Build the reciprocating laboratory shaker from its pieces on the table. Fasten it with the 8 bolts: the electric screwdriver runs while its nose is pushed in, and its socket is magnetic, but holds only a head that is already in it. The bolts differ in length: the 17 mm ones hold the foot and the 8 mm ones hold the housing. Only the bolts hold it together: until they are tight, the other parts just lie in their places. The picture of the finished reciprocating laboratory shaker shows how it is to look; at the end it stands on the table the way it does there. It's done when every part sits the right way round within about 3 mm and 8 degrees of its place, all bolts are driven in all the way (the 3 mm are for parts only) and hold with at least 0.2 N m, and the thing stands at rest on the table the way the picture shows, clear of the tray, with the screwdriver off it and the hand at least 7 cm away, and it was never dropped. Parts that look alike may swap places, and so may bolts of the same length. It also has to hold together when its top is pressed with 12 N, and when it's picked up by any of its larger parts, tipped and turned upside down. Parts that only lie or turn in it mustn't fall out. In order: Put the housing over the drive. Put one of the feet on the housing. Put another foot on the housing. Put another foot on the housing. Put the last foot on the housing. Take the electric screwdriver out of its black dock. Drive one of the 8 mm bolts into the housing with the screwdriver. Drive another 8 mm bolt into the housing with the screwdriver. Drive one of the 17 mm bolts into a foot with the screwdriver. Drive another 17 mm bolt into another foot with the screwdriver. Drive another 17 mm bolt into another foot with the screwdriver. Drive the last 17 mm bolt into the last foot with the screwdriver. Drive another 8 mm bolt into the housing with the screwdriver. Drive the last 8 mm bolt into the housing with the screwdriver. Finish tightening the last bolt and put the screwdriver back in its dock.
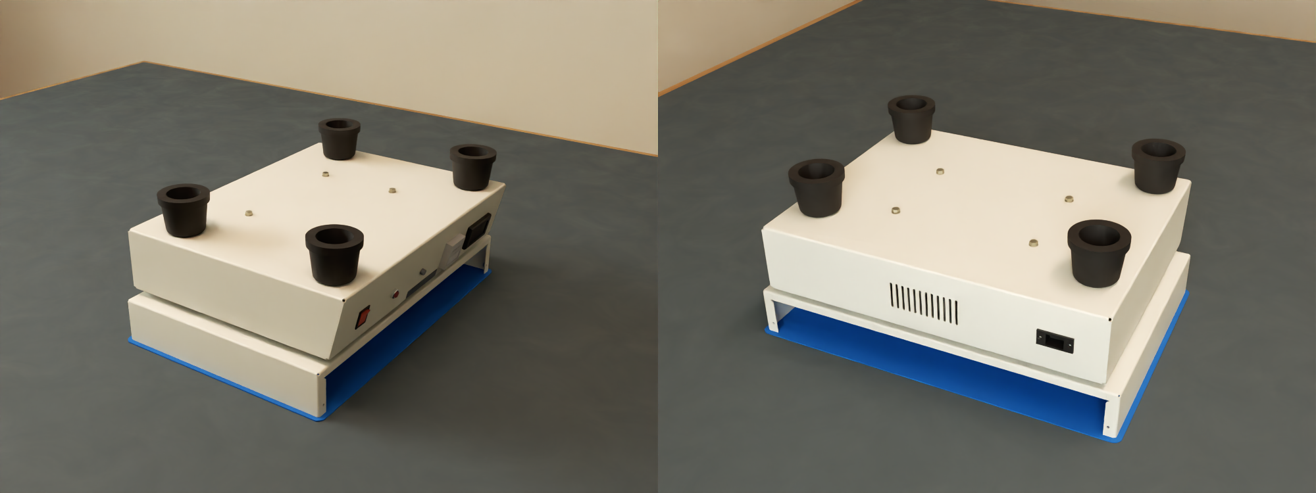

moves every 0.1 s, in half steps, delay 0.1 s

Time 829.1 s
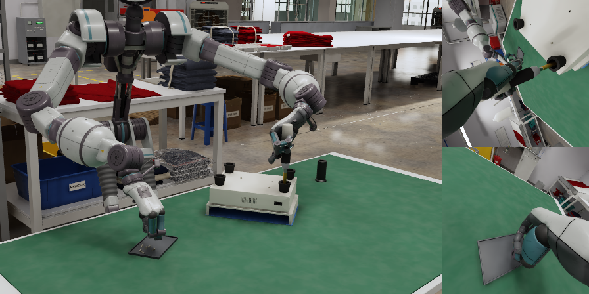C515 R458672615506600503551500414000t524550633i528566635m509555585e349598702 L561617660513545412598480504000t584382598i531448601m507448591e562576817

hold
hold
hold
hold
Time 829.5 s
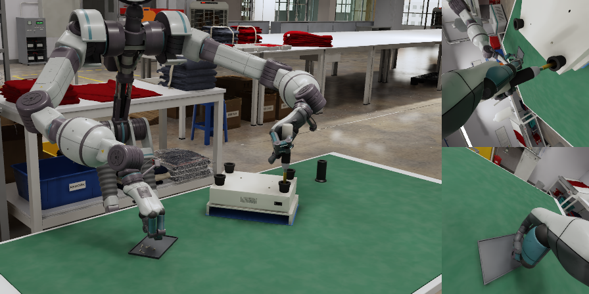C515 R458672615506600503551500414000t524550633i528566635m509555585e349598702 L561617660513545412598480504000t584382598i531448601m507448591e562576817

hold
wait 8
Rt501501500
hold
hold
